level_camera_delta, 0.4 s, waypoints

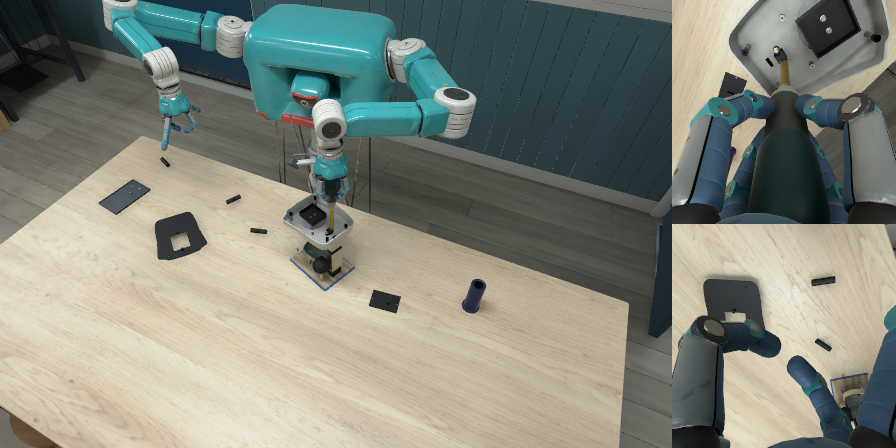R -462 779 1088, 0 100 0, 96 0 -30, 12, tips 0 -12 111, 96 0 109, 0 13 112, -95 0 109. L -20 761 802, 1 100 2, -80 -1 60, 22, tips 0 20 122, 17 0 122, 0 -16 123, -18 0 123. Base. Camera 1079, -1 74 67, 100 1 0

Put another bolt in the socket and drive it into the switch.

R500500500500500500501t500500500i500500500m500500500r499500499 L501502500500500500485t502477486i469502479m508533475r528502482 B500500500
